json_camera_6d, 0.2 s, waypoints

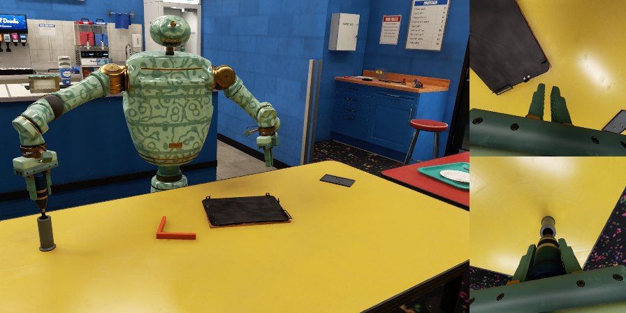R -585 111 1162, -1 96 29, -48 25 -84, 36. L 144 28 1602, 10 97 23, 47 -25 84, 12. Base. Camera 661, 3 -95 -30
{"right": {"position": [-0.585, 0.111, 1.162], "rotation": [0.879, 0.149, -0.453, -0.477, 0.255, -0.841], "gripper": 0.036}, "left": {"position": [0.144, 0.028, 1.602], "rotation": [-0.875, -0.029, 0.484, 0.475, -0.250, 0.844], "gripper": 0.012}, "base": [0.000, 0.000, 0.000]}

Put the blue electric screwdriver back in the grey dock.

{"right": {"position": [-0.585, 0.128, 1.168], "rotation": [0.879, 0.147, -0.453, -0.476, 0.252, -0.842], "gripper": 0.000}, "left": {"position": [0.144, 0.028, 1.602], "rotation": [-0.875, -0.029, 0.483, 0.475, -0.249, 0.844], "gripper": 0.012}, "base": [0.000, 0.000, 0.000]}
